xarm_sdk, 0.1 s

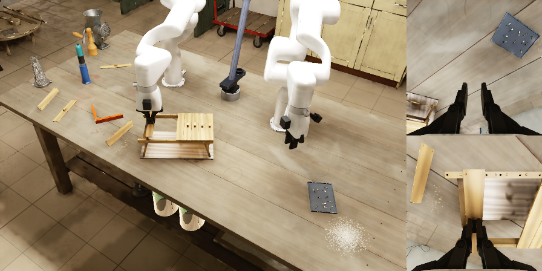R 521 -83 156, 0 0 -100, -56 83 0, 7. L 369 480 200, 0 0 -100, 57 82 0, 24. Camera 1419 793 1126, -63 -42 -65, -56 83 0
right.set_servo_cartesian([521.1, -83.2, 156.3, -179.9, -0.3, -146.2])
right.set_gripper_position(65)
left.set_servo_cartesian([369.0, 479.6, 200.1, -179.8, -0.1, 145.4])
left.set_gripper_position(227)

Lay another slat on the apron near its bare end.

right.set_servo_cartesian([520.8, -82.9, 155.3, -180.0, -0.1, -146.1])
right.set_gripper_position(1)
